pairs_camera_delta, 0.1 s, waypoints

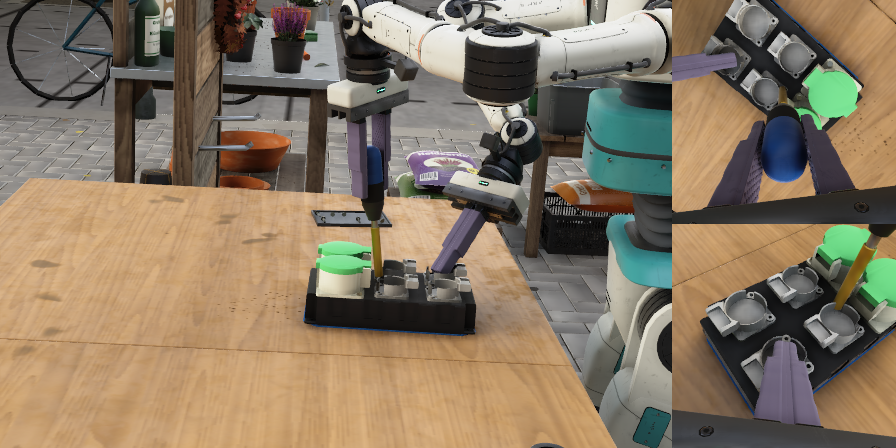R 165 69 1746, -53 79 -31, -72 -23 66, 0. L 51 -58 1685, 3 92 38, -68 30 -67, 36. Base. Camera 1363, 6 -96 -27

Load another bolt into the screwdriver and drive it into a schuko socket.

R: position x=+3 y=+16 z=+9 rotation rx=+1.1 ry=+0.2 rz=-1.1 | L: position x=+7 y=-2 z=+5 rotation rx=-0.5 ry=+0.2 rz=+0.9 grip=-10 | base forward=+0 left=+0 turn_left=+0.0
